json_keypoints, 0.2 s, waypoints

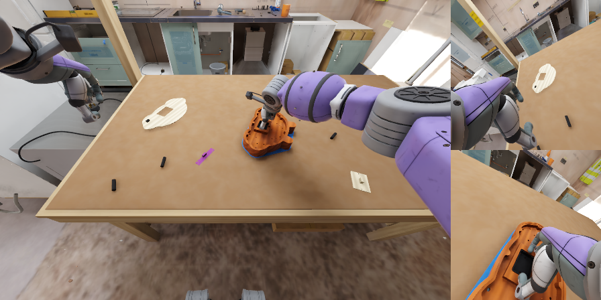R 701 -166 803, -8 9 -99, 91 -39 -11, 32, tips 15 14 109, 15 78 111, 6 44 64, -10 42 57. L 479 290 1033, 0 0 -100, -94 -35 0, 30, tips 16 -15 107, 16 -78 108, 6 -44 74, -10 -40 66. Base. Head 0 50. Camera 180 0 1247, 64 0 -76, 0 -100 0
{"right": {"points": [710.2, -176.0, 922.4, 676.7, -155.5, 806.1, 724.3, -175.9, 800.4], "thumb": [15.4, 14.1, 109.1], "index": [15.4, 78.3, 111.0], "middle": [6.1, 44.0, 64.3], "ring": [-9.8, 41.9, 57.5]}, "left": {"points": [478.6, 289.6, 1153.0, 455.1, 281.4, 1033.0, 502.3, 298.8, 1033.1], "thumb": [15.6, -15.5, 107.4], "index": [15.9, -78.1, 107.6], "middle": [6.3, -43.6, 74.1], "ring": [-10.0, -40.3, 65.5]}, "base": [0.0, 0.0, 0.000], "head": [0.000, 0.871]}

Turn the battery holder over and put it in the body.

{"right": {"points": [711.0, -176.3, 926.3, 675.3, -154.9, 810.4, 725.7, -176.5, 804.1], "thumb": [15.4, 14.0, 109.2], "index": [14.7, 85.5, 113.5], "middle": [6.0, 44.0, 64.7], "ring": [-9.8, 41.2, 58.0]}, "left": {"points": [478.9, 289.8, 1152.4, 455.3, 280.8, 1032.5, 502.0, 298.1, 1032.4], "thumb": [15.6, -15.4, 107.4], "index": [15.6, -78.2, 107.6], "middle": [6.3, -43.6, 74.2], "ring": [-10.1, -40.3, 65.6]}, "base": [0.1, -0.2, 0.000]}
